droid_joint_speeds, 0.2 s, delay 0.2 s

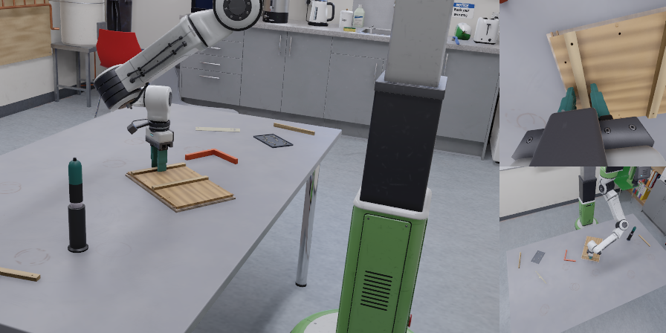R joints -18 54 103 85 -54 -77 49, 667 -257 30, 0 -1 -100, -83 56 0, 30. Torso joints 537. Base. Camera -160 1322 682, 29 -89 -34, -94 -33 7

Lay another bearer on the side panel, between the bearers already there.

[-0.04, 0.11, -0.07, 0.20, -0.08, -0.17, -0.06, 0.68, 0.000, 0.000, 0.000, 0.00]
